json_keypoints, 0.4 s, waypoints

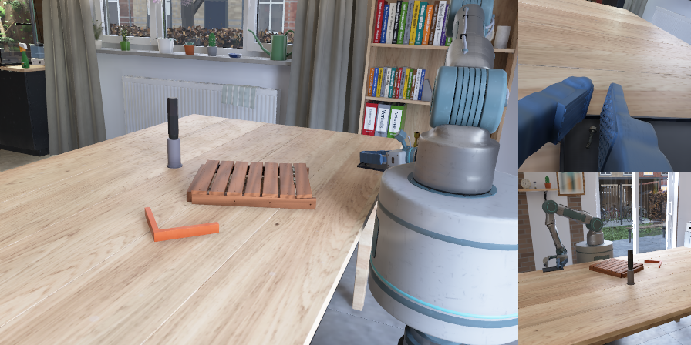R 273 -404 31, 92 -34 -19, -35 -93 -5, 12. Base. Camera 66 942 405, 37 -87 -32, -92 -40 3
{"arm": {"points": [162.1, -363.5, 53.3, 278.4, -389.0, 31.4, 267.1, -418.9, 29.8]}, "base": [0.0, 0.0, 0.000]}

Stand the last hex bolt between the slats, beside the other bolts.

{"arm": {"points": [161.1, -364.2, 49.3, 276.9, -391.1, 27.3, 266.6, -418.2, 25.8]}}
